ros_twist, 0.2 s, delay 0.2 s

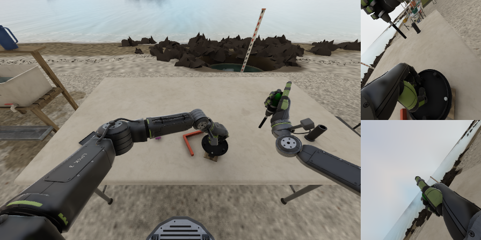R 552 -345 302, 81 54 20, 51 -84 22, 0, tips 68 94 80, 22 47 83, 6 36 71, -12 35 71, -28 43 74. L 480 -189 55, 2 -7 -100, -31 95 -7, 6, tips 17 -32 106, 18 -62 108, 7 -44 74, -10 -40 66, -21 -39 60. Base. Head 0 45. Camera 104 -3 593, 71 0 -71, 0 -100 0

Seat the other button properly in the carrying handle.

right_twist: {linear: {x: 0.000, y: 0.000, z: 0.000}, angular: {x: 0.00, y: 0.00, z: 0.00}}
right_gripper: {position: 0.000}
right_thumb: {thumb_x: 0.000, thumb_y: 0.000, thumb_z: 0.000}
right_index: {index_x: 0.000, index_y: 0.000, index_z: 0.000}
right_middle: {middle_x: 0.000, middle_y: 0.000, middle_z: 0.000}
right_ring: {ring_x: 0.000, ring_y: 0.000, ring_z: 0.000}
right_little: {little_x: 0.000, little_y: 0.000, little_z: 0.000}
left_twist: {linear: {x: 0.000, y: 0.000, z: 0.000}, angular: {x: 0.00, y: 0.00, z: 0.00}}
left_gripper: {position: 0.000}
left_thumb: {thumb_x: 0.000, thumb_y: 0.000, thumb_z: 0.000}
left_index: {index_x: 0.005, index_y: 0.005, index_z: 0.000}
left_middle: {middle_x: 0.000, middle_y: 0.000, middle_z: 0.000}
left_ring: {ring_x: 0.000, ring_y: 0.000, ring_z: 0.000}
left_little: {little_x: 0.000, little_y: 0.000, little_z: 0.000}
cmd_vel: {linear: {x: 0.000, y: 0.000}, angular: {z: 0.00}}
head: {pan: 0.00, tilt: 0.00}
